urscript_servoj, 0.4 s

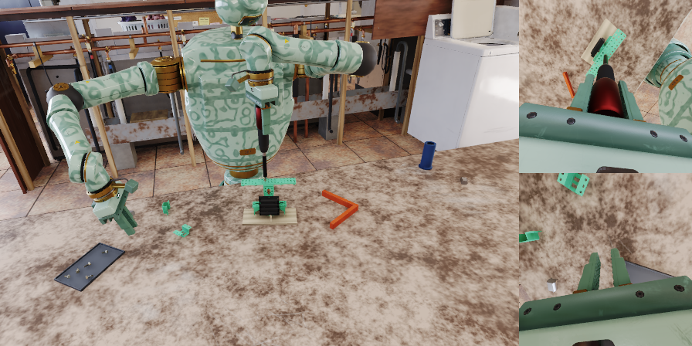R joints 99 70 -108 94 -98 79 -87, 470 -383 826, -5 27 -96, 99 -12 -8, 18. L joints 111 14 -79 102 147 -126 -125, 421 7 1049, 1 1 -100, -98 -18 -1, 35. Torso joints 262. Base. Camera 1264 -163 1392, -86 16 -49, 21 98 -5
servoj([1.7193, 1.2210, -1.8797, 1.6383, -1.7078, 1.3772, -1.5158]) # right
rq_move(213) # right
servoj([1.9302, 0.2417, -1.3778, 1.7826, 2.5630, -2.2048, -2.1730]) # left
rq_move(173) # left
set_torso([0.262])
set_base([0.000, 0.000, 0.0000])

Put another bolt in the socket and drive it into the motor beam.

servoj([1.7876, 1.2194, -2.0108, 1.5454, -1.8898, 1.3555, -1.4479]) # right
servoj([1.9454, 0.2411, -1.3770, 1.7819, 2.5762, -2.2076, -2.1685]) # left
rq_move(253) # left
set_torso([0.258])
